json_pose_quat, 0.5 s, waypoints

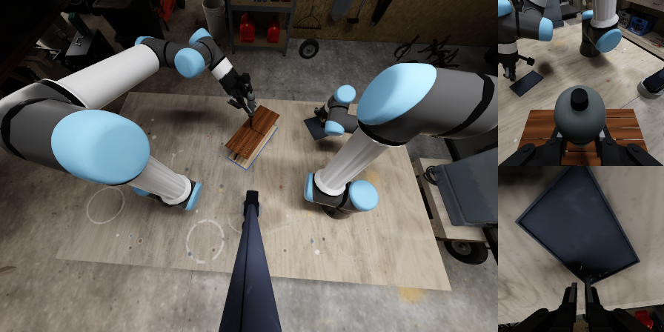R 543 -373 61, 35 -8 -93, 24 97 0, 10. L 396 36 282, -36 -64 -68, -86 50 -2, 31. Camera -103 4 839, 37 3 -93, 7 -100 0
{"right": {"position": [0.543, -0.373, 0.061], "rotation": [0.185, 0.121, 0.975, -0.020], "gripper": 0.010}, "left": {"position": [0.396, 0.036, 0.282], "rotation": [0.343, 0.454, -0.796, 0.206], "gripper": 0.031}}

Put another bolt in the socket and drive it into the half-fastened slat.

{"right": {"position": [0.543, -0.373, 0.047], "rotation": [0.186, 0.121, 0.975, -0.022]}, "left": {"position": [0.396, 0.037, 0.283], "rotation": [0.344, 0.458, -0.793, 0.207], "gripper": 0.010}}
